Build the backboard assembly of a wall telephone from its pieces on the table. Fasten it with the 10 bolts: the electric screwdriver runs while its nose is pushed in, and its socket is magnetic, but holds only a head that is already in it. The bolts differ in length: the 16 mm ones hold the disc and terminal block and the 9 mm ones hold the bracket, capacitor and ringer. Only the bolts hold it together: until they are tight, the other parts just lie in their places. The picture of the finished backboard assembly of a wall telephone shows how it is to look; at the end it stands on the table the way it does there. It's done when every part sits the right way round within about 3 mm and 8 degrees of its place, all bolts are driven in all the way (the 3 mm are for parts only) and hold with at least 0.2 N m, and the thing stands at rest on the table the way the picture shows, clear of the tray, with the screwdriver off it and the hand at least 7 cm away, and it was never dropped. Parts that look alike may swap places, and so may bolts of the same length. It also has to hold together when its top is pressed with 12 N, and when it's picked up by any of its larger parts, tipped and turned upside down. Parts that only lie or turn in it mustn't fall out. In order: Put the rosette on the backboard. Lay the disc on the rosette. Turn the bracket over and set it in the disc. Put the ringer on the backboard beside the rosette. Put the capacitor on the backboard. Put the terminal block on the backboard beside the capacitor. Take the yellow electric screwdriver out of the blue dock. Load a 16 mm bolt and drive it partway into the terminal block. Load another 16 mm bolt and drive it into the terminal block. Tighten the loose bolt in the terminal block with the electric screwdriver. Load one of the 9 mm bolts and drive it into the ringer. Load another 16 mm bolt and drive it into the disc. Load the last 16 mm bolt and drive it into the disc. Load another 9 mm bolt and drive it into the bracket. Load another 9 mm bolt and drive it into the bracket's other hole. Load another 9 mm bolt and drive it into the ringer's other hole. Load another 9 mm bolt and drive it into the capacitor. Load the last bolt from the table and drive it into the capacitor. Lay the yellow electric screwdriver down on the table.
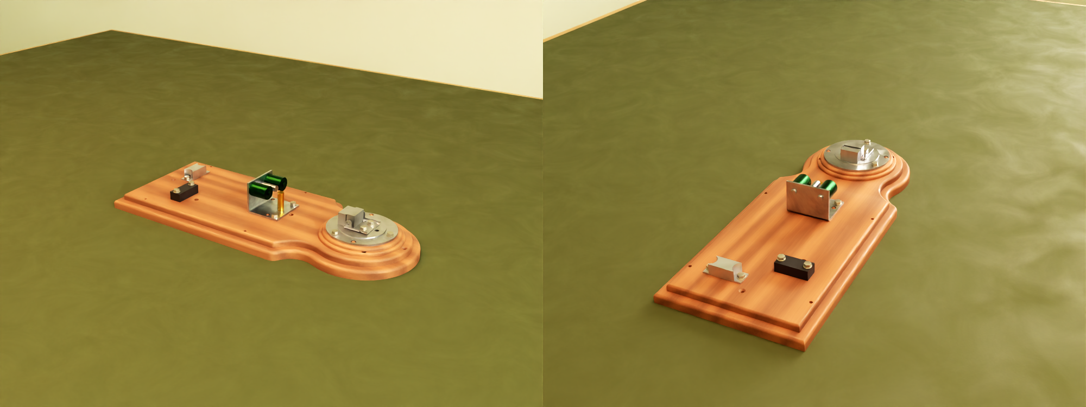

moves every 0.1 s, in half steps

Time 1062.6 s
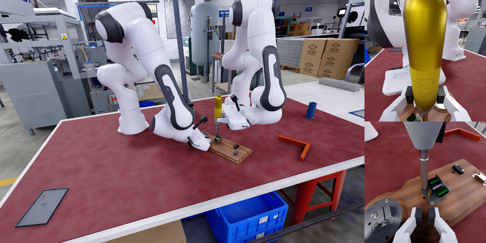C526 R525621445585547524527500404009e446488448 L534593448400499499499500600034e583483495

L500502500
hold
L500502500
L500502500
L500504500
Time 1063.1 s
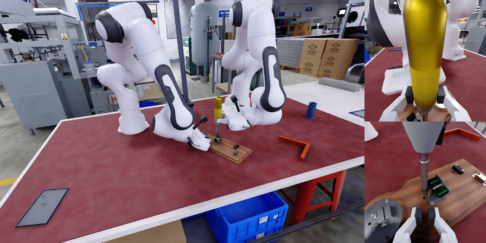C526 R525621445585547524527500404009e446488448 L534594448400499499499500600034e582484495

L500504500
hold
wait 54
L498500500
hold
L500502502
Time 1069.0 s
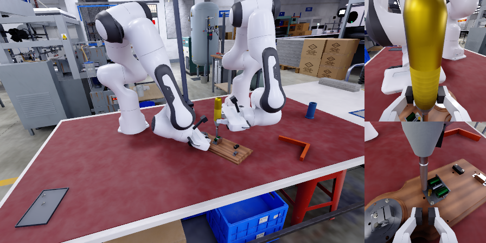C526 R525621445585547524527500404009e446488448 L534595448400499499499500600034e582485494

L500502500
L500502500
hold
L500502500
hold
L500504500
hold
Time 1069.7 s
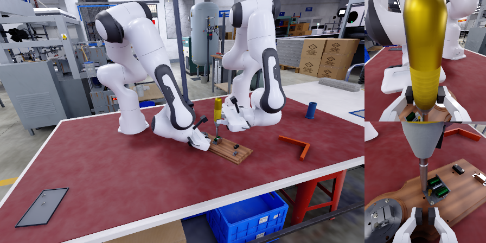C526 R525621445585547524527500404009e446488448 L534595448400499499499500600034e582485494

hold
hold
hold
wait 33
L500504500
L500506502
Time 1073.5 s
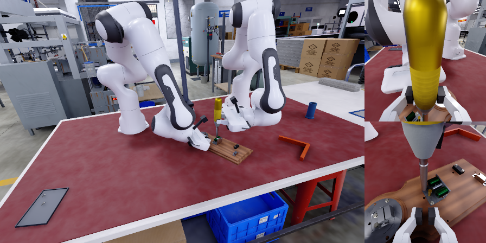C526 R525621445585547524527500404009e446488448 L534596448400499499499499600034e582485493

hold
hold
hold
L500506502
hold
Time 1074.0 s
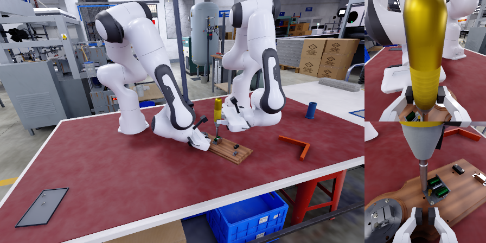C526 R525621445585547524527500404009e446488448 L534596449400499499499500600034e582485493

L500506500
L500504500
hold
hold
hold
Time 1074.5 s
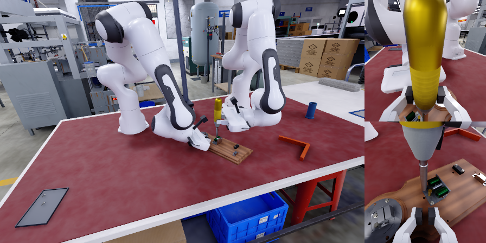C526 R525621445585547524527500404009e446488448 L534596449400499499499500600034e582485493

hold
hold
hold
hold
hold
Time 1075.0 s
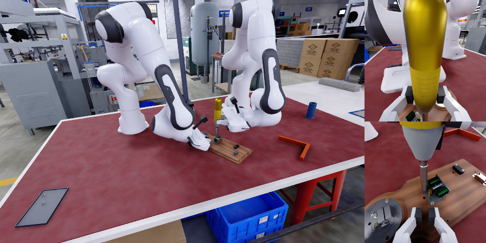C526 R525621445585547524527500404009e446488448 L534596449400499499499500600034e582485493

hold
hold
hold
hold
hold
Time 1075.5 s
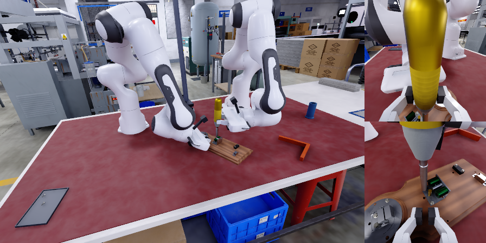C526 R525621445585547524527500404009e446488448 L534596449400499499499500600034e582485493

hold
hold
hold
hold
hold
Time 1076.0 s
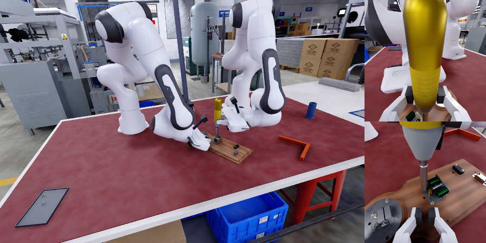C526 R525621445585547524527500404009e446488448 L534596449400499499499500600034e582485493

hold
hold
hold
hold
hold
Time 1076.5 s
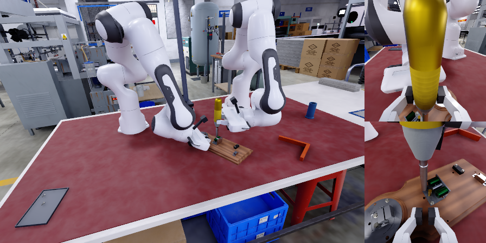C526 R525621445585547524527500404009e446488448 L534596449400499499499500600034e582485493

hold
hold
hold
hold
hold
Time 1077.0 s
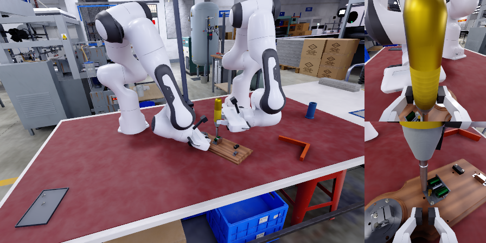C526 R525621445585547524527500404009e446488448 L534596449400499499499500600034e582485493

hold
hold
hold
hold
hold
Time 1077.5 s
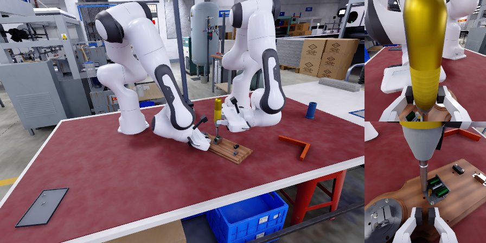C526 R525621445585547524527500404009e446488448 L534596449400499499499500600034e582485493

hold
hold
hold
hold
hold
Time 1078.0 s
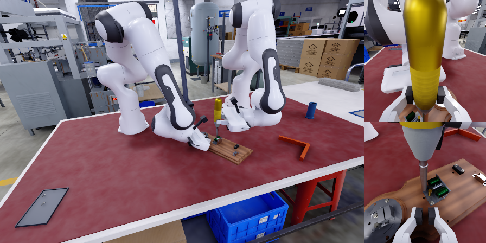C526 R525621445585547524527500404009e446488448 L534596449400499499499500600034e582485493

hold
hold
hold
R500500500500500502500
R500500498498500506500
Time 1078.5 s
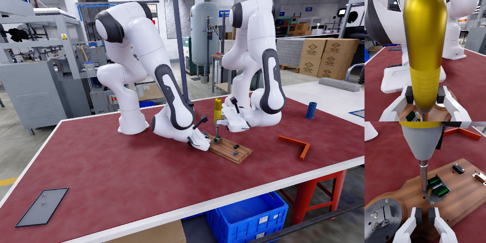C526 R525621445585547524527500404009e446488448 L534596449400499499499500600034e582485493

R500500496497500510500
R498502496497500512500 L500506502
R498504496497500512500
R498506498497500510500
R500506498496500508500
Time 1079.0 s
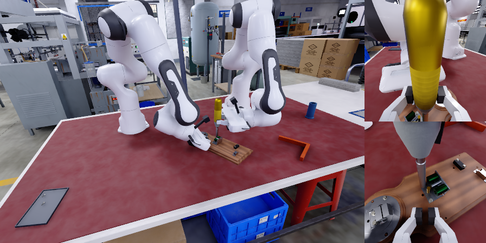C526 R525622444579557522527500404009e448487450 L534596449400499499499500600034e582485493

hold
R500502500
R500502500
R500502500 L500506500
hold
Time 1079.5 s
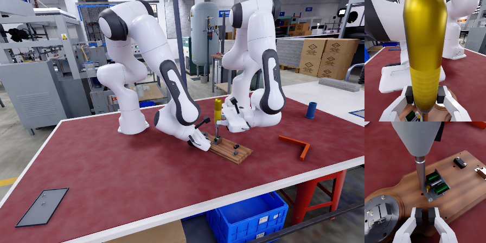C526 R525623444579558522527500404009e448487450 L534596449400499499499500600034e582486493

R500502500
L502504502
R500502500
R500502500
L500506500
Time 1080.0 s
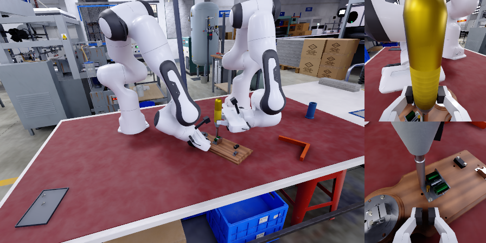C526 R525623444579558522527500404009e448487450 L534596449400498499499500600034e582486493

R500504500
hold
hold
hold
L500504502
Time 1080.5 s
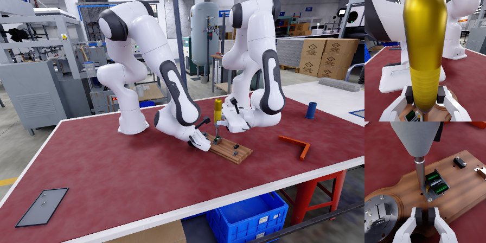C526 R525623444579557522527500404009e448487450 L534597449400499498498500600034e582486493

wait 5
L500506502
hold
L500506500
hold
hold
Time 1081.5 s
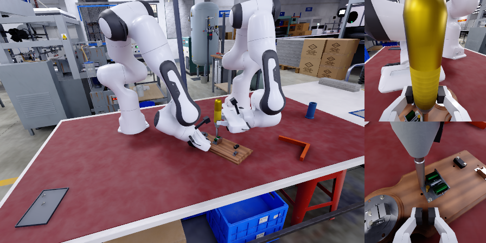C526 R525623444579557522527500404009e448487450 L534597448400499499499500600034e582486492

hold
hold
hold
hold
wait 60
L500502502
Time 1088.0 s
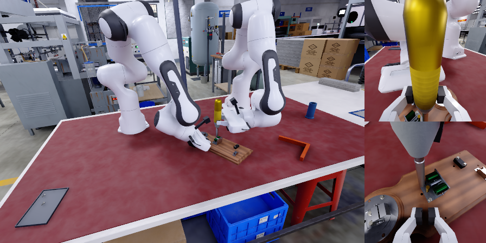C526 R525623444579557522527500404009e448487450 L534597449400499499499500600034e582486492

L500500500
L500494500
L500490500
L500486502
L500484502
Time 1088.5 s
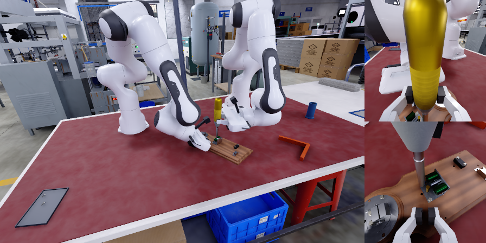C526 R525623444579557522527500404009e448487450 L534596449400499499499500600034e582485494

R494498498 L500488500
R484492497 L502492500
R469484488498498502500
R455482479494496504500
R434486468490496509500
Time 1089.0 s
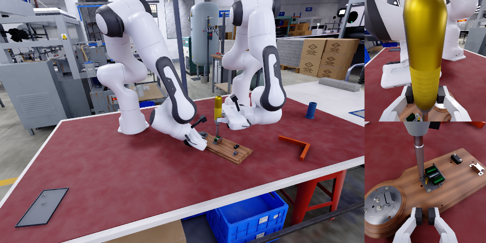C526 R520621442578559522528499404009e445484453 L534593449400499499499500600033e583483495

R418490461489494511500
R407494451487492513500
R405500447485490513500
R409502447485490513500
R413504449487490515500
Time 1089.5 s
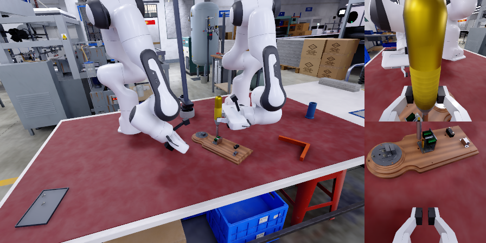C526 R495619429569569519536490407009e437478457 L534593449400499499499500600033e583483495

R411504451487490515500
R407504451487490515500
R409504451487490515500
R411504451487490515500
R409504449487488515500
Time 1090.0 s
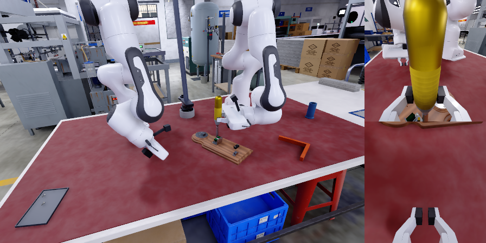C526 R474620417559579517545485412009e431476457 L534593449400499499499500600033e583483495

R405504449487488515500
R403502450487490515500
R405502449489490515500
R409502451489488515500
R413504455489488515500
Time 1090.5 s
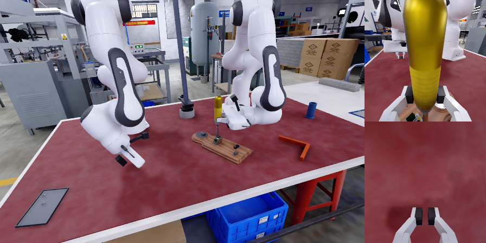C526 R449621404547587513557482420009e425477455 L534593449400499499499500600033e583483495

R411502451489488515500
R407504449489488517500
R405504447489488517500
R405504449491488517500
R405502449491488515500
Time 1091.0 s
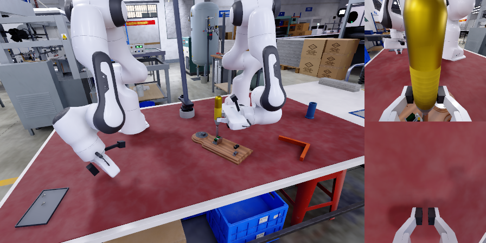C526 R422622389531594509570484430009e420479451 L534593449400499499499500600033e583483495

R409502451491488515500
R409502451491488517500
R409502449491486517500
R409502451493486514500
R411502455493488514500
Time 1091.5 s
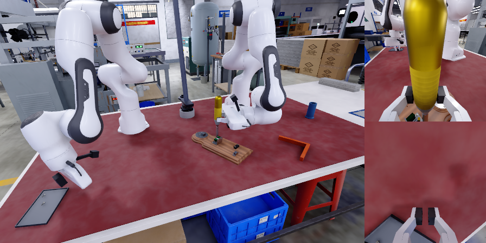C526 R400622377519598506579488440009e416484445 L534593449400499499499500600033e583483495

R411502455493488516500
R409502451493486516500
R411504453493488516500
R418506461493490514500
R440504471495492510500
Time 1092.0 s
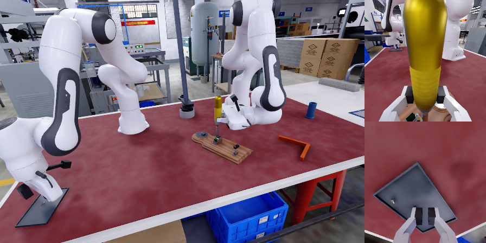C526 R376623365505600502587497450009e411491438 L534593449400499499499500600033e583483495

R461504480496494508500
R483504489
R494506496
hold
hold
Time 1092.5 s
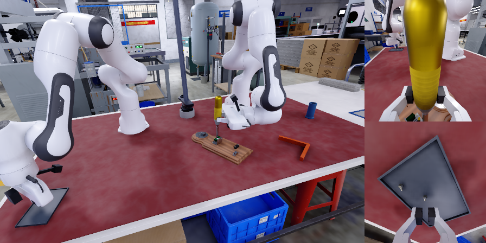C526 R368624362500600500589500454009e410494436 L534593449400499499499500600033e583483495

hold
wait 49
R500504502
R500506502
R498510500
R498510498
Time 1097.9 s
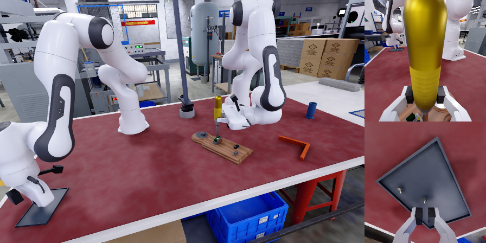C526 R369625362500600500589500454009e410494435 L534593449400499499499500600033e583483495

R500512500
R502510500
R500508500
hold
R500504500
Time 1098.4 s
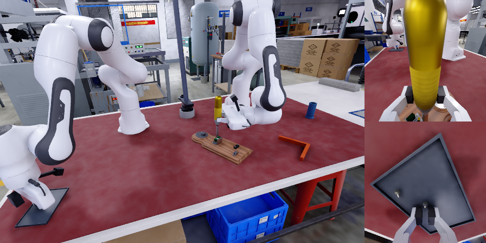C526 R368627362500600500589500453009e410496434 L534593449400499499499500600033e583483495

hold
hold
R500500500
R500502500
hold
hold
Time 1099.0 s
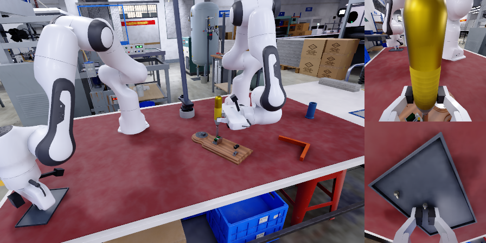C526 R368628362500600500589500453009e410496434 L534593449400499499499500600033e583483495

R500500500500502500491
hold
R500500500500500500500
hold
hold
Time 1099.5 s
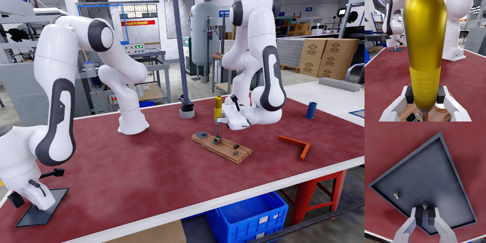C526 R368628362500600500588500453008e410496434 L534593449400499499499500600033e583483495

hold
hold
hold
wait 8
R500498500500500500509
R500494500
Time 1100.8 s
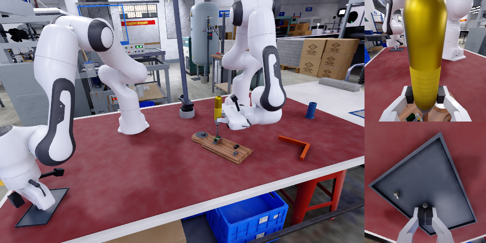C526 R368628362500600500588500453002e410496434 L534593449400499499499500600033e583483495

R500488500
R500482500500500500509
R500478500500500500509
R500480500
R500486500
